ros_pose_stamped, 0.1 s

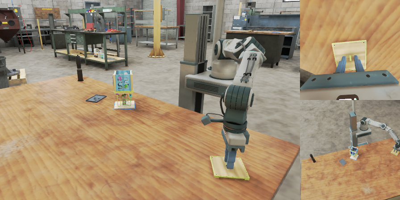R 391 -629 787, 0 0 -100, -58 81 0, 26. Base. Camera 612 -1250 1231, -64 69 -35, 74 68 0
pose: {position: {x: 0.3912, y: -0.6285, z: 0.7867}, orientation: {x: -0.306, y: 0.952, z: -0.001, w: 0.000}}
gripper: {position: 0.0255}
base: {forward: 0.0000, left: 0.0000, turn_left: 0.000}

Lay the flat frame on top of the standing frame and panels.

pose: {position: {x: 0.3912, y: -0.6285, z: 0.7811}, orientation: {x: -0.306, y: 0.952, z: -0.002, w: 0.000}}
